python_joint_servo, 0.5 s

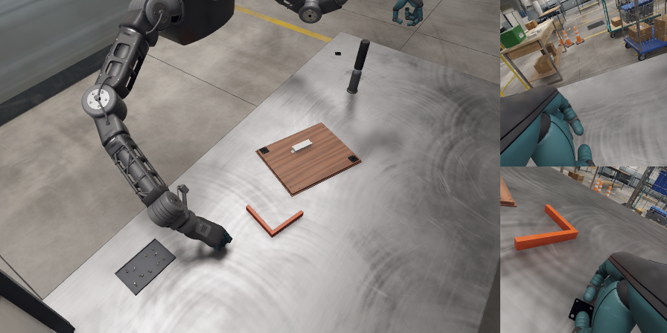R joints 20 65 -32 62 109 -47 -44, 517 -564 3, -5 20 -98, 97 25 0, 7, tips 17 31 107, 18 63 108, 6 43 74, -10 41 66. L joints 47 30 0 87 32 -96 16, 650 407 311, 4 -20 -98, -98 -22 0, 7, tips 18 -32 106, 18 -63 108, 6 -44 74, -10 -41 66. Torso joints 331. Base. Camera 903 -928 962, -37 53 -76, 81 58 0
right.servo_j([0.353, 1.142, -0.562, 1.090, 1.907, -0.819, -0.759])
right.gripper.move(0.007)
right.move_thumb(0.017, 0.031, 0.107)
right.move_index(0.018, 0.063, 0.108)
right.move_middle(0.006, 0.043, 0.074)
right.move_ring(-0.010, 0.041, 0.066)
left.servo_j([0.818, 0.527, 0.003, 1.511, 0.554, -1.668, 0.274])
left.gripper.move(0.007)
left.move_thumb(0.018, -0.032, 0.106)
left.move_index(0.018, -0.063, 0.108)
left.move_middle(0.006, -0.044, 0.074)
left.move_ring(-0.010, -0.041, 0.066)
torso.move(0.331)
base.move(0.000, 0.000, 0.000)

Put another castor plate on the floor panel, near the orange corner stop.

right.servo_j([0.350, 1.129, -0.562, 1.078, 1.906, -0.814, -0.770])
right.gripper.move(0.004)
right.move_thumb(0.018, 0.033, 0.106)
right.move_index(0.018, 0.061, 0.108)
right.move_middle(0.007, 0.043, 0.074)
right.move_ring(-0.010, 0.040, 0.065)
left.move_thumb(0.018, -0.031, 0.106)
left.move_middle(0.007, -0.043, 0.074)
left.move_ring(-0.010, -0.041, 0.065)
